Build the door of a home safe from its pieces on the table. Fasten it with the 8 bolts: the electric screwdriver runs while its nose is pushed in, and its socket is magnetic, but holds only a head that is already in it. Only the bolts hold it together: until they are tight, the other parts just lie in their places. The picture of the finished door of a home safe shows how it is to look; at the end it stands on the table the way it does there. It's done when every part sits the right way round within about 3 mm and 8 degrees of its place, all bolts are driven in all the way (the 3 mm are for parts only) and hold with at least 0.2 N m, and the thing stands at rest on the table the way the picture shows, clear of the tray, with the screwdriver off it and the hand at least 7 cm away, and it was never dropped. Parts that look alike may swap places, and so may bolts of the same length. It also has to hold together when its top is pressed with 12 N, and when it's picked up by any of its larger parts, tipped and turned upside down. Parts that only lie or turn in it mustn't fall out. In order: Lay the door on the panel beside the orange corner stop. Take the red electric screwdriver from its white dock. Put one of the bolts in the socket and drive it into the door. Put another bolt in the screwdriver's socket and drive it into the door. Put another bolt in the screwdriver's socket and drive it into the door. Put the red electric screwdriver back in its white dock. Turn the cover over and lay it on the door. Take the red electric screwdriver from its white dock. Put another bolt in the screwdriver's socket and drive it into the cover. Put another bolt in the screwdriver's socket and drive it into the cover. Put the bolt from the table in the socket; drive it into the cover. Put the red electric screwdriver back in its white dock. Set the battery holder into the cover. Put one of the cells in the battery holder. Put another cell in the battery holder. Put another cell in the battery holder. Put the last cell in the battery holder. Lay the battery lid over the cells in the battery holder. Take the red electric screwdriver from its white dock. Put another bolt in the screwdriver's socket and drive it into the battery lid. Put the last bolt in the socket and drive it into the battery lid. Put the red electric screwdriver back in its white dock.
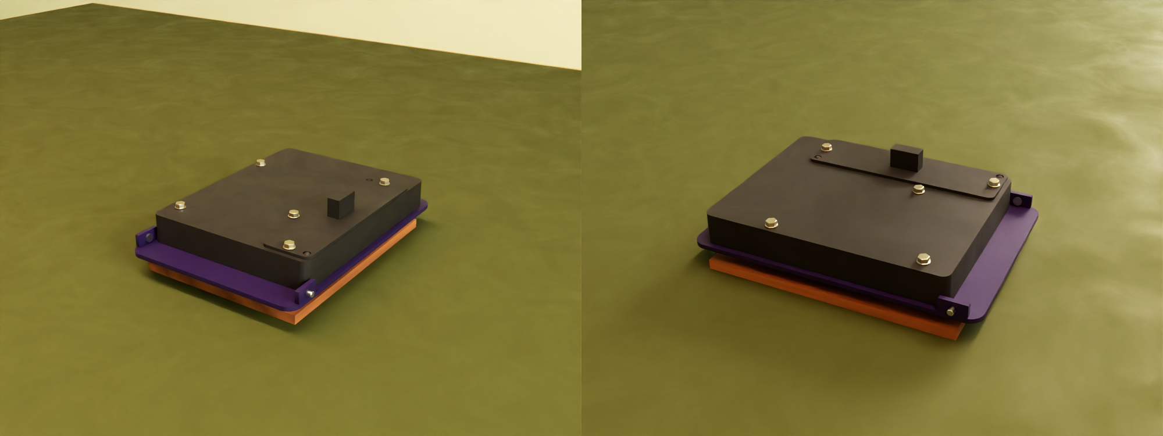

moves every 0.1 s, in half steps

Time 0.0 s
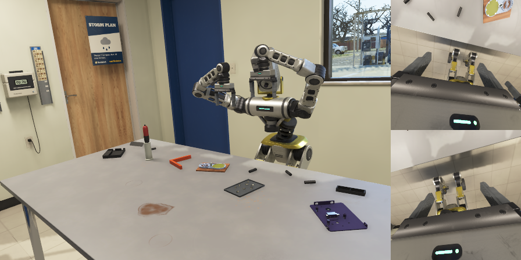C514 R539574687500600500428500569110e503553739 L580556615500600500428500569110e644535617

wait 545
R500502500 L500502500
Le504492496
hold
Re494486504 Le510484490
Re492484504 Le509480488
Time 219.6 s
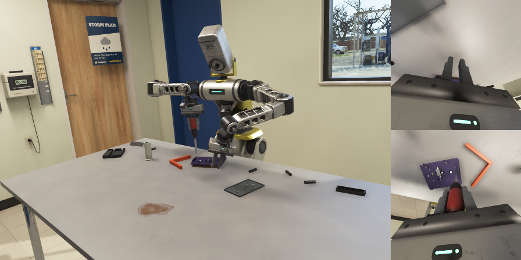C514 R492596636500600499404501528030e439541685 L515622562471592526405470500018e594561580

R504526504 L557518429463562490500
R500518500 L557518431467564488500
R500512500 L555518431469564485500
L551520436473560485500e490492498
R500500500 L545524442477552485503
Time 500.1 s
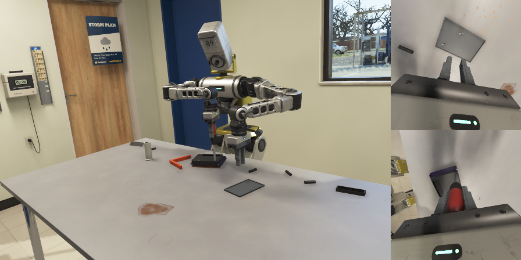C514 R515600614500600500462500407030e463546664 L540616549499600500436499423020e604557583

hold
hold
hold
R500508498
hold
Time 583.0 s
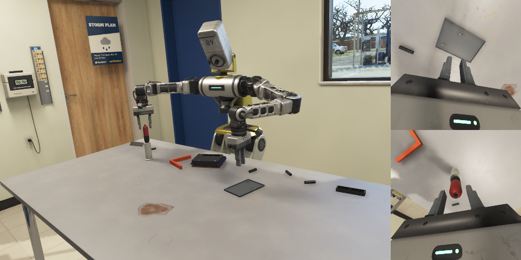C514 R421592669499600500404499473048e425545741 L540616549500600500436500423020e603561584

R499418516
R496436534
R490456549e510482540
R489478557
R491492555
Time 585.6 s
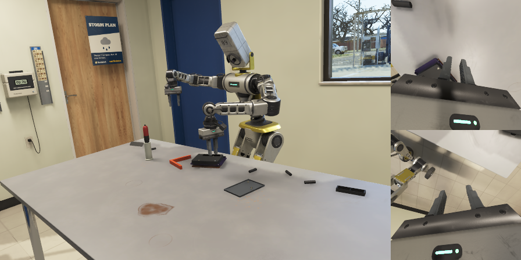C514 R458580764500600499401500514048e495543824 L514616590501600500410500456020e584564597

R477502429502486500500 L570504463500484500500 B489500512
R480500425500484500500 L578502462502482500500 B476499530
R491496428500484500500 L584496466500484502500 B460498545
R497496432500484502500e463488446 L583496474500486502500 B448498557
R497500440500486502500 L569500483500488500500 B442497563
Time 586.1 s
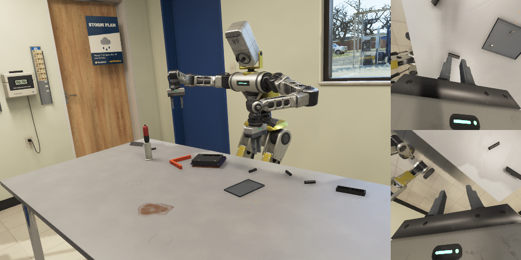C514 R467580735500600500401500485048e487541805 L572616584500600500427500432020e632559607

R500500456498490502500 L550500490500490500500 B441497565
R501500478 L526500497 B444497562
R498500500 L502498500 B451497554
R495502518500504500500 L476500501500504500500 B463498541
R488502539500508498500 L450500502500508500500 B477499525
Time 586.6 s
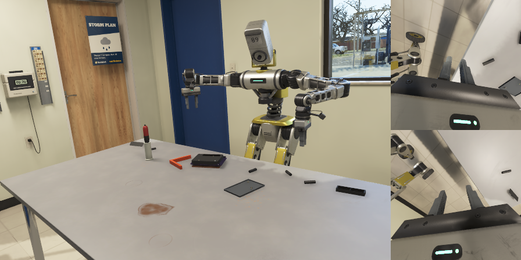C514 R490580725499600500406499465048e494541794 L623616599499600500443499418020e683556637

R484502553500512498500 L432500501502512498500 B493500510
R487502555500512500500 L432502501502512498500 B508500504
R492502538500510500500 L450502500500508498500 B521500506
B532500512
R500502494502500500500 L504502498500500500500 B541501516
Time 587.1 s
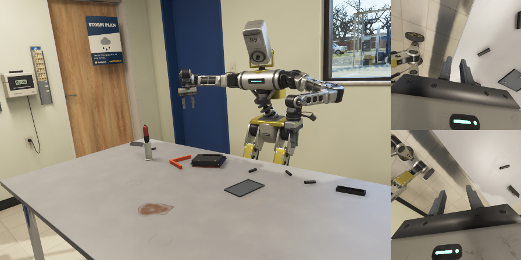C514 R482580724500600499405500469048e492542796 L610616593501600500440500420020e672561631

R501502486502496500500 L516502497500498500500 B550501520
R501502484 L516502499500496500500 B557501523
R499500486500496500500 L514500501 B563501525
R500500490 L510500502 B566502525
R502500494 L508500500 B566502526
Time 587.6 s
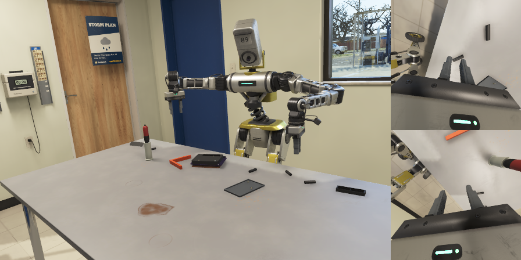C514 R464580685500600500409500458048e467541759 L606616569500600500449500414020e665560614

R502500496 L506502500500498500500 B565502525
L502500500 B562501524
R498500502 L496500500500500500500 B556501522
R498500506 L492500500500502500500 B548501519
R501498512500502500500 L492498498 B539501515
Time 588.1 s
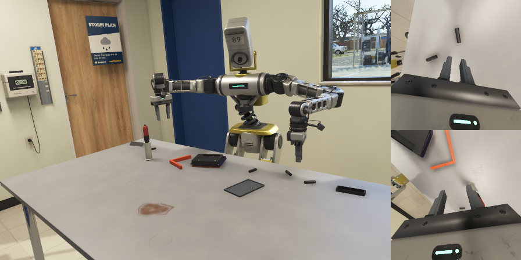C514 R450580650500600500413500451048e446541723 L600616546500600500456500410020e655560595

R499498514500504500500 L488498497500502500500 B529500511
R497498516 L484498499500504500500 B517500507
R495498518500504500500 L482500499500504500500
R497498518 L484498499500504500500
R497500514500504500500 L486498499
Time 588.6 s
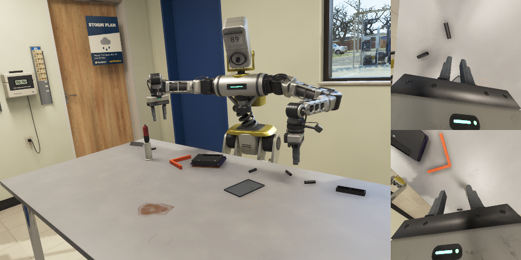C514 R446580648500600500412500452048e441542717 L595616541500600501455501411020e650562588

L490500498
R498500502 L494502498500502500500
hold
hold
hold
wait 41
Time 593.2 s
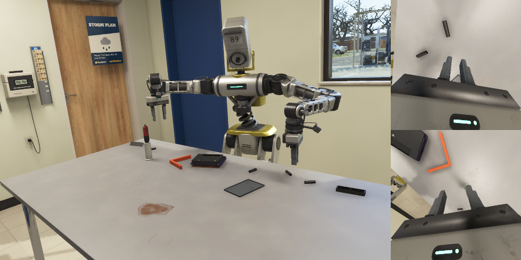C514 R446580648500600500412500453048e441542718 L594616541501600501454501411020e648562588

L502500498500502500500
L508502496498510502500
L518504489494520502503
L531506483490534504500
L543508474486546505495
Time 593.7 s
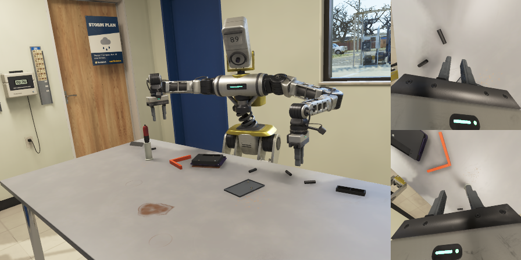C514 R446580648500600500412500453048e441542718 L599617538498600495438495422022e651561590

L551510468482558507500
L556510463480564505500
L560512463478568503500
L560512463476568503500
L560510463474568501500
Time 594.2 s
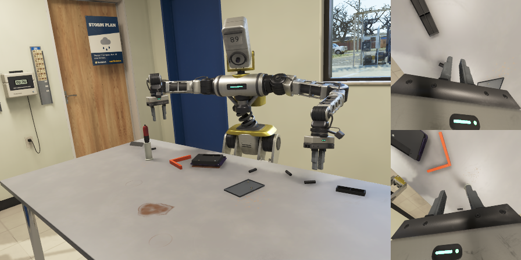C514 R446580648500600500412500453048e441542718 L614620528487597480406481472018e662556597

L560510463472566497497
L560510463472566495507
L560510463470566493500
L560510463470564491500
L557512467469558489500
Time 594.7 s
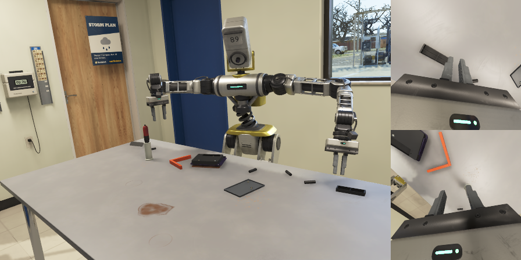C514 R446580648500600500412500453048e441542718 L629623520477592467405486529015e667552602

L547516474471550489500
L537522480478540491503
L527530485486526495500
L516534491492516496495
L504534498
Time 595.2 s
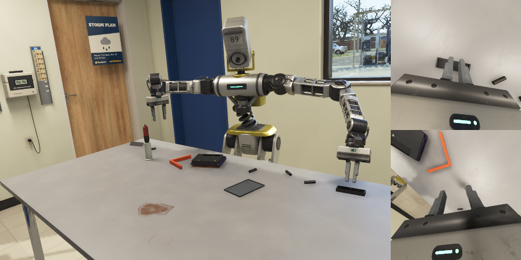C514 R446580648500600500412500453048e441542718 L638630514471587460419500559013e667554602

L500528500
L500522500500500500500
L500514500
hold
hold
L500500500
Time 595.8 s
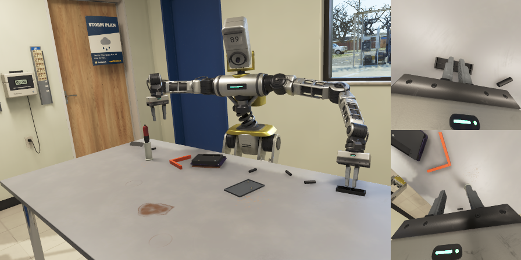C514 R446580648500600500412500453048e441542718 L638634514471587460419500559013e666556601

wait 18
L500502500
L500506500
L500512500
L502518500
L502516500
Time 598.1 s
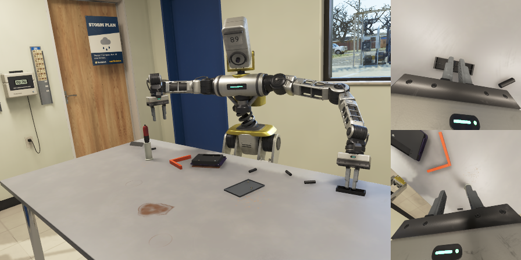C514 R446580648500600500412500453048e441542718 L638636514471587460419500559013e665558601

L500510500
hold
hold
L500500500500500500487
hold
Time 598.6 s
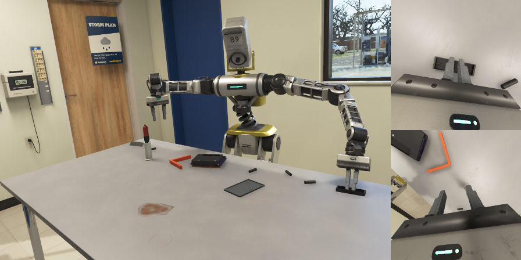C514 R446580648500600500412500453048e441542718 L638638514471587460419500559000e665559601

L502500500
hold
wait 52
R496500502500500500504 L500496500
R484500505 L500488500
R468500509 L496476502
